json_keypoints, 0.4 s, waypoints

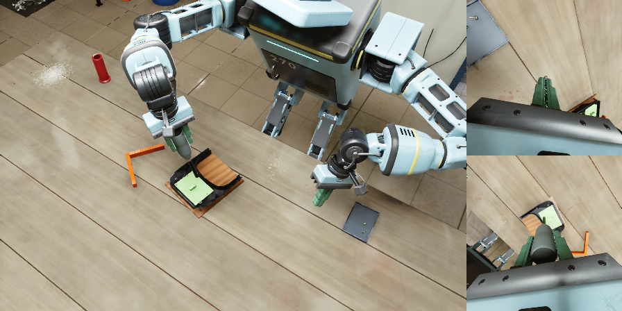R 588 -94 271, -9 16 -98, 86 -48 -16, 37. L 438 262 92, 37 -12 -92, 68 -64 35, 2. Base. Camera 1036 376 1062, -49 -34 -80, -56 83 -1
{"right": {"points": [598.8, -113.6, 388.6, 563.3, -80.6, 275.1, 612.7, -108.3, 266.1]}, "left": {"points": [393.8, 276.6, 202.9, 445.5, 255.4, 96.2, 430.6, 269.5, 88.4]}, "base": [0.0, 0.0, 0.000]}

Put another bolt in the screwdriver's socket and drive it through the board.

{"right": {"points": [604.2, -95.5, 387.9, 579.7, -63.6, 274.4, 597.1, -72.9, 269.8]}, "left": {"points": [402.5, 224.1, 191.2, 470.8, 192.2, 97.1, 463.1, 212.6, 87.6]}, "base": [0.0, 0.2, 0.000]}
